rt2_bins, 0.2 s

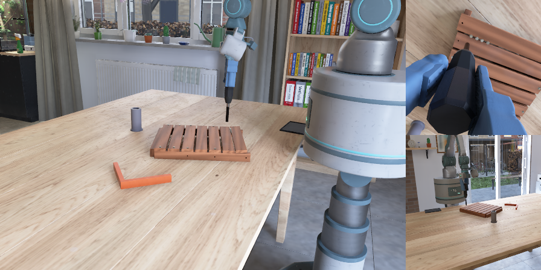R 442 10 207, 4 2 -100, -46 89 0, 29. Base. Camera 65 1122 405, 37 -87 -32, -92 -40 3

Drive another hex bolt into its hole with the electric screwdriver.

0 117 144 129 128 128 128 255 128 128 128
